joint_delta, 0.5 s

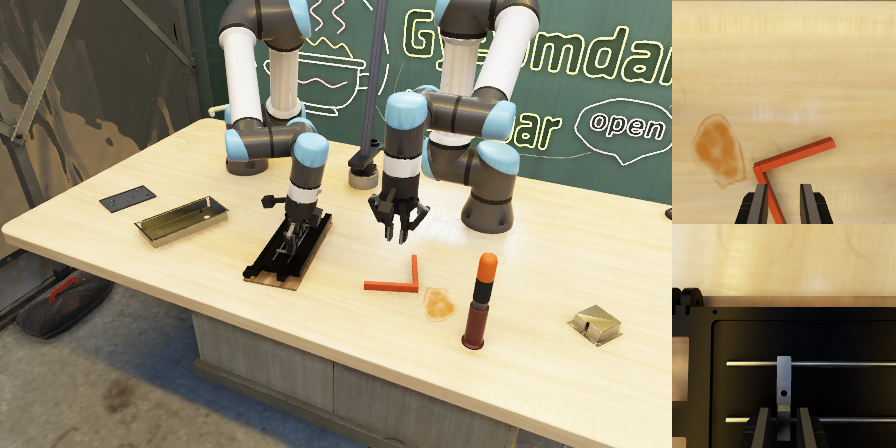R joints 37 29 96 119 101 -62, 490 10 67, 3 -21 -98, -99 -16 0, 17. L joints -1 0 113 112 90 -1, 521 289 200, 0 0 -100, 0 -100 0, 21. Camera 1407 564 811, -76 -36 -54, -43 90 0

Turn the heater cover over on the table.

R480464506459503425500
